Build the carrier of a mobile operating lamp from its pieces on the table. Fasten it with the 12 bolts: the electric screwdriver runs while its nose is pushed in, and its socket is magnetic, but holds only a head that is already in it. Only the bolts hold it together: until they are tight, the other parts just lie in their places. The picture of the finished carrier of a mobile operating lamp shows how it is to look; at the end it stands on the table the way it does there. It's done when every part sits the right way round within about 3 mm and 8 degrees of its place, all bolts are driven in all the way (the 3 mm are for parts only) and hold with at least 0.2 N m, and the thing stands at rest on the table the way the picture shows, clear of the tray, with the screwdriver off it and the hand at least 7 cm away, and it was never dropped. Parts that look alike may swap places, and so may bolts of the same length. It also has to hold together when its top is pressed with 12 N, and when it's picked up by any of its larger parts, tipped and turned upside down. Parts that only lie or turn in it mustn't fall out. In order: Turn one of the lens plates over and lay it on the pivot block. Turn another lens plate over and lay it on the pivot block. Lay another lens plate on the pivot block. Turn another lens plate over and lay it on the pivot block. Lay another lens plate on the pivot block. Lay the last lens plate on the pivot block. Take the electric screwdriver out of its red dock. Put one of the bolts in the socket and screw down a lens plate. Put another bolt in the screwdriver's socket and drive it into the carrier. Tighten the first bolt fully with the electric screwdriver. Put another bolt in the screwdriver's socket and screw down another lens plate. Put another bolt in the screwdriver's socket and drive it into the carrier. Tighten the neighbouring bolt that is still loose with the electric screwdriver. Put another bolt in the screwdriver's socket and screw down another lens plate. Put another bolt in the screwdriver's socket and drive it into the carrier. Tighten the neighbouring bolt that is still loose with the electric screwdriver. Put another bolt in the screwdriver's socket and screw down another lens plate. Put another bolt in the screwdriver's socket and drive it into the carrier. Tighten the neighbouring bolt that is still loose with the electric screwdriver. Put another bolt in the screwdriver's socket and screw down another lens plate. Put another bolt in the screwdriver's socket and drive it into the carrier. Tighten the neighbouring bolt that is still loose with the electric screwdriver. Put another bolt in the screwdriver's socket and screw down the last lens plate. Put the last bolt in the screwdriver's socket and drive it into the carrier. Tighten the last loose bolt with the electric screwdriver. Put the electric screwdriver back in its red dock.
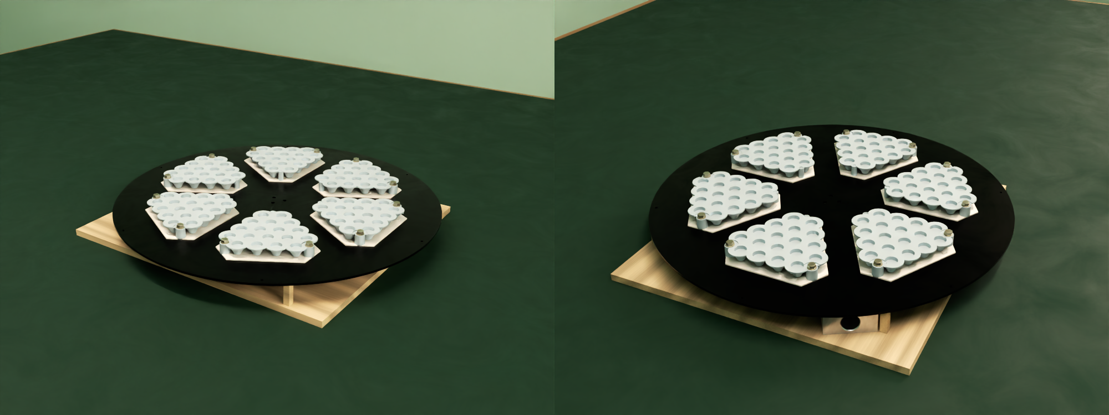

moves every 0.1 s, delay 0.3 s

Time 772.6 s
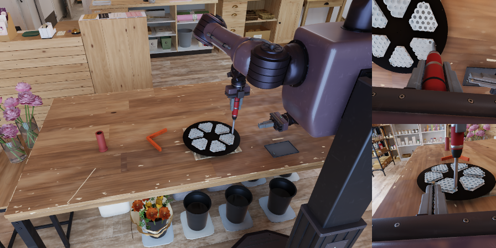C535 R591688520403513480480500598002e690613490 L561669530500600500597500525029e520558482

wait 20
L499493498
L498485496e500490499
L496485485500501500500
L493491472500502500500
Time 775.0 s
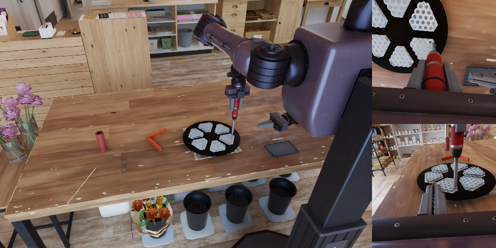C535 R591688520403513480480500598002e690614490 L561669530500600500597500525029e520558482

L491497467500503500500
L491500468500503500500
L494504475
L497507485499501500500
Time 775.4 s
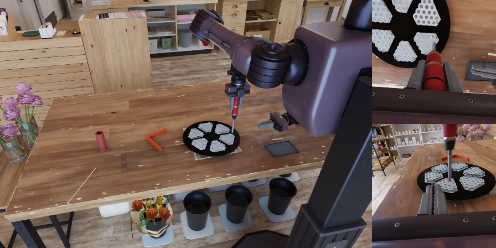C535 R591688520403513480480500598002e689613489 L559664524500600500597500524029e515553478

L499506493
hold
hold
hold
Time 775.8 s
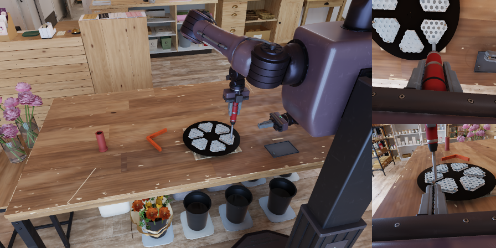C535 R591688520403513480480500598002e689613489 L556666513500600500598500521029e509554474

hold
hold
hold
hold
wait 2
